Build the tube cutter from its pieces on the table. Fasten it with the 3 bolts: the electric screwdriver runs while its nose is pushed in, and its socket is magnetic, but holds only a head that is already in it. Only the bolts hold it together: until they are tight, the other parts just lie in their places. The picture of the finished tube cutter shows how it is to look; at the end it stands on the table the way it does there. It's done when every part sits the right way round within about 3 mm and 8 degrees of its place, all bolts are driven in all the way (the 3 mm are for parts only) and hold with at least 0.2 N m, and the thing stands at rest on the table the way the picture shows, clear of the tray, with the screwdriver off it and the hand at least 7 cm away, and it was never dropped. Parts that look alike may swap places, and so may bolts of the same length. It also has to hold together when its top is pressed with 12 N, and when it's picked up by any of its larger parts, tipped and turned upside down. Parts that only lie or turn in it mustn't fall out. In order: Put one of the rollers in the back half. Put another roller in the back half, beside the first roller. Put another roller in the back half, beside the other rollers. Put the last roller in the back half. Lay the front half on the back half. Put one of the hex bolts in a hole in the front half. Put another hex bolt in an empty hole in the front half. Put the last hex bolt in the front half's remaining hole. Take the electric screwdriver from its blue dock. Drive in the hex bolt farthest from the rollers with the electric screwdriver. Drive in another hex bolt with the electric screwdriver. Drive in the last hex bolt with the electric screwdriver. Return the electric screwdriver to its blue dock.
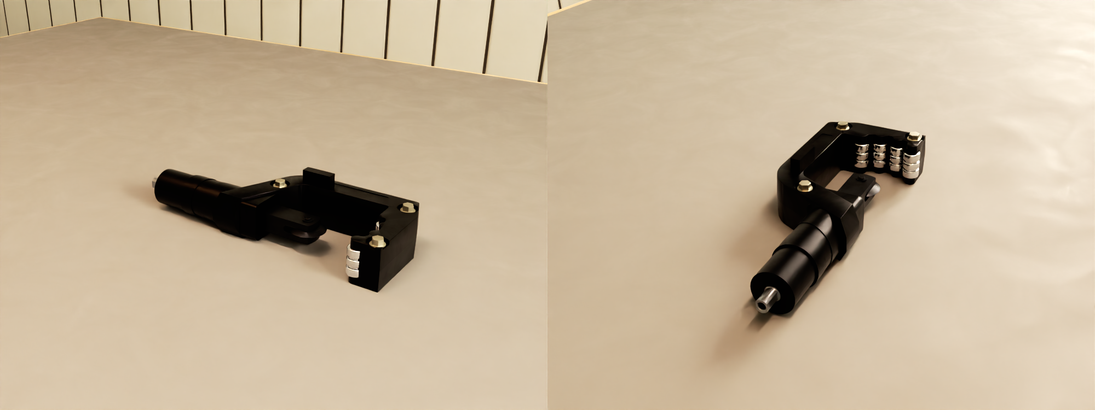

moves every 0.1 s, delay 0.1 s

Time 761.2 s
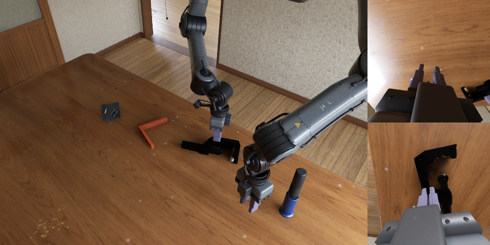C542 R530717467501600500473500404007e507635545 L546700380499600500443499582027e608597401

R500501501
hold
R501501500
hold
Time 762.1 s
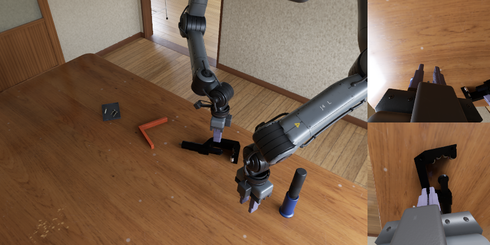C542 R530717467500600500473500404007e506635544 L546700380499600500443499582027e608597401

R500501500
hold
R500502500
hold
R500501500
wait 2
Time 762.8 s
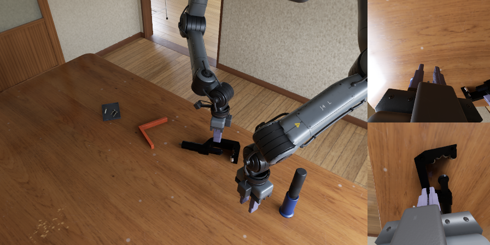C542 R530717467500600500473500404007e506635544 L546700380499600500443499582027e608597401

hold
hold
Re496499497
R500501500500500499517
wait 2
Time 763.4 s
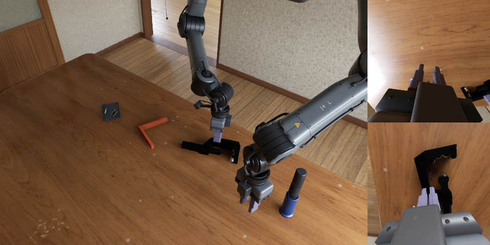C542 R530717467500600500473500404008e505634544 L546700380499600500443499582027e608597401

hold
hold
hold
hold
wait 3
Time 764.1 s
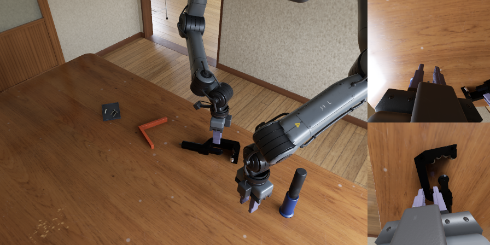C542 R530718467501600500473500404024e505634544 L546700380499600500443499582027e608597401

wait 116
R500497500
R500488500
R496479502500499501506
R484474507499497502500
R472477513497494503500
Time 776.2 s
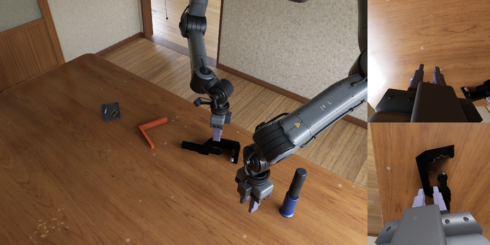C542 R529711468500600500475500403024e508635548 L546700380499600500443499582027e608597401

R461486517494486506500
R455493518492481508500
R452497519492481508500
R453500520492482507500
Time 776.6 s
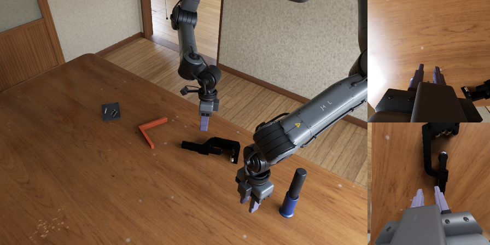C542 R511705475491599489497489401030e486627559 L546700380498600500443499582027e608597401

R454501521493483507500
R455500521493483507500
R455500520492483507500
R454500520492483507500
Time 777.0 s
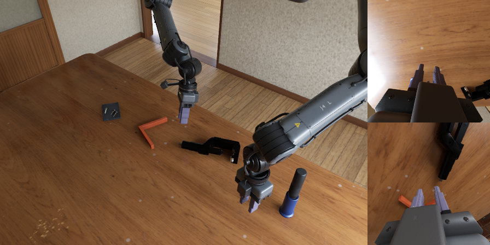C542 R491706484485596475524479405030e465610571 L546700380499600500443499582027e608597401

R454499519492483507500
R455499519493484509500
R454498520494485511500
R455498520495486512500
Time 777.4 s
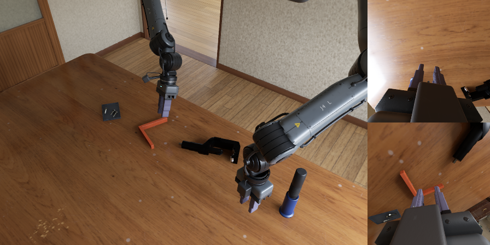C542 R470705492482590461550475417030e458596581 L546700380499600500443499582027e608597401

R454498520495486513500
R454498520495486514500
R453498520495486514500
R453498520495486513500
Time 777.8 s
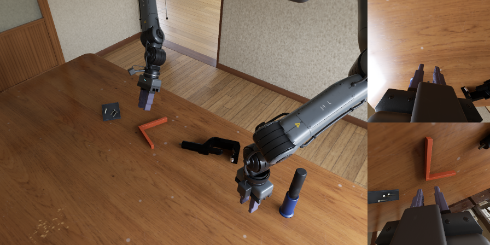C542 R450704501474582450571481432030e457588587 L546700380499600500443499582027e608597401

R453498520495486513500
R455499520495486514500
R458502519495485515500
R464509517495485514500
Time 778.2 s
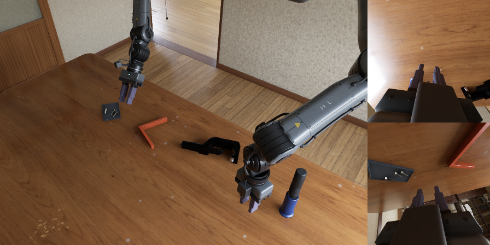C542 R429703510470572438587493451030e457587588 L546700380499600500443499582027e608597401

R475519513497492508500
R485525509499498502500
R493522504
R497515501
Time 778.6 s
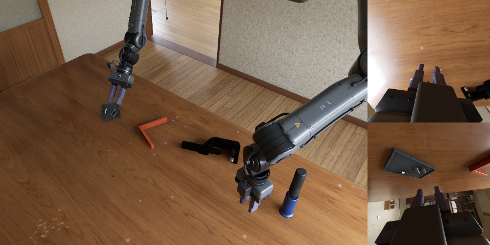C542 R419712515471567431592501461030e460596584 L546700380499600500443499582027e608597401

R500508500
hold
R500500500
hold
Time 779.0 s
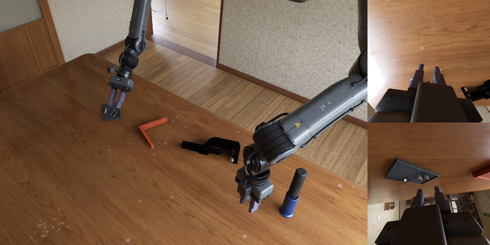C542 R419715515470567432592501461030e461598583 L546700380499600500443499582027e608597401

hold
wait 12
R500504500500499500485
R501511501500497500500
R502515501500496500500
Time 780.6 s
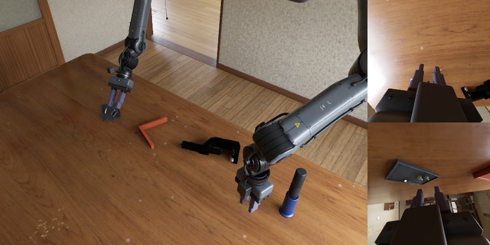C542 R419717515472567431593500463030e461600582 L546700380499600500443499582027e608597401

R501514500
R500511500500499500500
R499510500
R499508500
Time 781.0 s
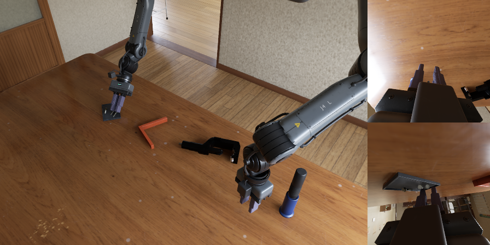C542 R419722515474566430594500465015e464605578 L546700380499600500443499582027e608597401

hold
R501505500501500499485
R503505500
hold
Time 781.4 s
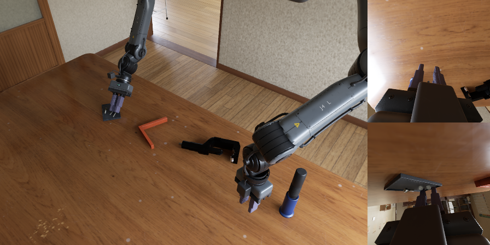C542 R418722515473566430594501465015e464605578 L546700380499600500443499582027e608597401

hold
hold
hold
hold
